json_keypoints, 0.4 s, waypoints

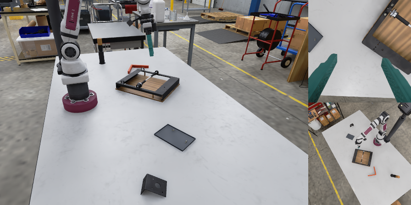R 371 -58 259, 8 -25 -96, 33 92 -21, 80. Camera 53 -998 575, 29 81 -52, 94 -33 1
{"arm": {"points": [360.6, -27.3, 375.1, 353.9, -103.5, 270.0, 387.1, -11.6, 248.9]}}

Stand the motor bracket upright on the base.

{"arm": {"points": [360.0, -105.9, 368.3, 328.7, -165.3, 257.0, 399.3, -95.5, 244.8]}}
